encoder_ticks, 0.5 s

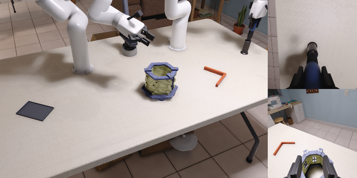R joints 65 -44 -34 159 -137 13 123, 376 -71 1049, 73 57 -38, 58 -81 -11, 40. L joints -15 -5 -40 125 -2 58 -47, 316 693 964, 1 -1 -100, 10 -99 1, 34. Camera 1307 -566 1572, -72 33 -62, 42 91 0
2782,1544,1660,3854,491,2194,3448,40,1882,1996,1594,3471,2021,2709,1511,34

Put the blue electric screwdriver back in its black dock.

2782,1545,1660,3854,492,2194,3447,40,1882,2006,1593,3484,2028,2688,1506,0
